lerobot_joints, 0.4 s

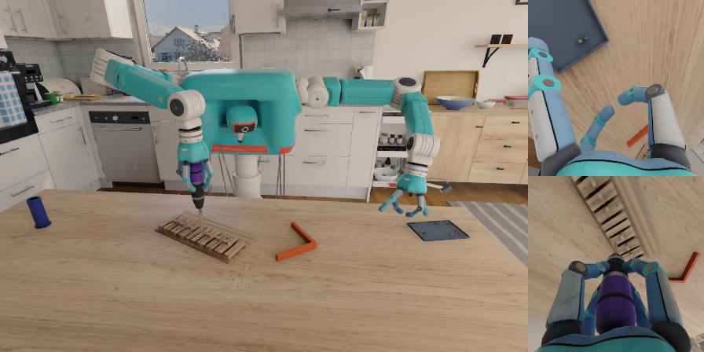R joints 105 32 -95 87 108 -73 -9, 465 -44 206, 0 0 -100, 17 99 0, 29, tips 0 -21 123, 20 0 122, 0 21 122, -21 0 122. L joints -18 91 -5 103 -84 50 32, 346 552 73, 28 -17 -94, 85 50 16, 13, tips 0 13 111, 96 0 109, 0 -13 111, -97 0 108. Torso joints 435. Base. Camera 1140 234 535, -91 -12 -40, -13 99 -2
{"right_j1.pos": 104.9, "right_j2.pos": 31.5, "right_j3.pos": -95.0, "right_j4.pos": 86.6, "right_j5.pos": 108.4, "right_j6.pos": -72.6, "right_j7.pos": -9.0, "right_grip.pos": 23, "right_thumb_x.pos": 0.0, "right_thumb_y.pos": -20.7, "right_thumb_z.pos": 122.6, "right_index_x.pos": 20.3, "right_index_y.pos": 0.0, "right_index_z.pos": 122.0, "right_middle_x.pos": 0.0, "right_middle_y.pos": 21.2, "right_middle_z.pos": 122.1, "right_ring_x.pos": -20.6, "right_ring_y.pos": 0.0, "right_ring_z.pos": 122.2, "left_j1.pos": -17.6, "left_j2.pos": 90.5, "left_j3.pos": -5.1, "left_j4.pos": 102.6, "left_j5.pos": -84.1, "left_j6.pos": 49.7, "left_j7.pos": 31.8, "left_grip.pos": 10, "left_thumb_x.pos": 0.0, "left_thumb_y.pos": 13.1, "left_thumb_z.pos": 111.3, "left_index_x.pos": 96.0, "left_index_y.pos": 0.0, "left_index_z.pos": 108.6, "left_middle_x.pos": 0.0, "left_middle_y.pos": -12.9, "left_middle_z.pos": 111.2, "left_ring_x.pos": -96.6, "left_ring_y.pos": 0.0, "left_ring_z.pos": 108.2, "t1.pos": 435.1, "forward.pos": 0.0, "left.pos": 0.0, "turn_left.pos": 0.0}

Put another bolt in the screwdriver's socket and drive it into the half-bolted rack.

{"right_j1.pos": 105.0, "right_j2.pos": 31.6, "right_j3.pos": -94.9, "right_j4.pos": 86.7, "right_j5.pos": 108.5, "right_j6.pos": -72.7, "right_j7.pos": -9.0, "right_grip.pos": 11, "right_thumb_x.pos": 0.5, "right_thumb_y.pos": 1.8, "right_thumb_z.pos": 110.1, "right_index_x.pos": -7.8, "right_index_y.pos": -4.0, "right_index_z.pos": 104.9, "right_middle_x.pos": -3.0, "right_middle_y.pos": -8.8, "right_middle_z.pos": 103.1, "right_ring_x.pos": 10.3, "right_ring_y.pos": -3.0, "right_ring_z.pos": 102.2, "left_j1.pos": -17.6, "left_j2.pos": 92.3, "left_j3.pos": -7.1, "left_j4.pos": 96.7, "left_j5.pos": -80.5, "left_j6.pos": 51.8, "left_j7.pos": 55.3, "left_grip.pos": 10, "left_thumb_x.pos": 0.0, "left_thumb_y.pos": 13.1, "left_thumb_z.pos": 111.3, "left_index_x.pos": 96.1, "left_index_y.pos": 0.0, "left_index_z.pos": 108.5, "left_middle_x.pos": 0.0, "left_middle_y.pos": -13.0, "left_middle_z.pos": 111.1, "left_ring_x.pos": -95.9, "left_ring_y.pos": 0.0, "left_ring_z.pos": 107.9, "t1.pos": 435.1, "forward.pos": 0.1, "left.pos": 0.0, "turn_left.pos": 0.0}
